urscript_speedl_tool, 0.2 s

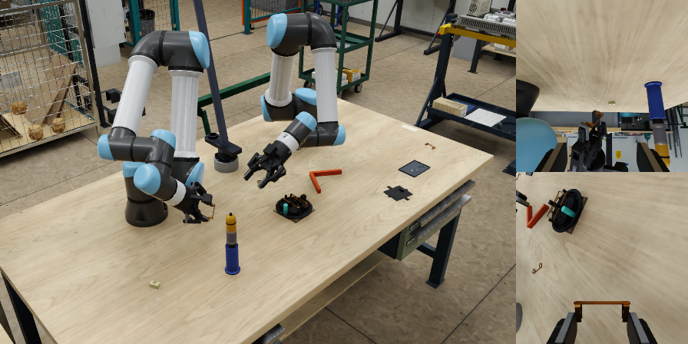R -169 949 1324, 50 72 47, -14 61 -78, 46. L -7 907 1442, -64 48 -60, 69 1 -72, 62. Camera 1067, 0 52 85, 100 0 0

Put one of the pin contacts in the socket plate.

speedl(in_tool([0.098, -0.109, 0.123, 0.29, 0.25, -1.33]), a=5) # right
rq_move(128) # right
speedl(in_tool([0.000, 0.000, 0.000, 0.00, 0.00, 0.00]), a=5) # left
rq_move(68) # left
